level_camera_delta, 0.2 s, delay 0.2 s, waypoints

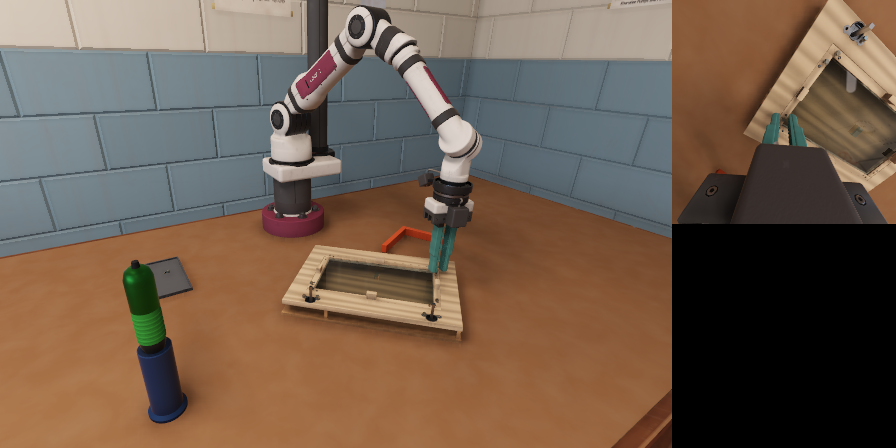R 209 370 643, -3 100 -2, -96 -4 -28, 12. Camera 426, 1 40 91, 100 -2 0

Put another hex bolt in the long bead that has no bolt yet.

R439473472500514500500
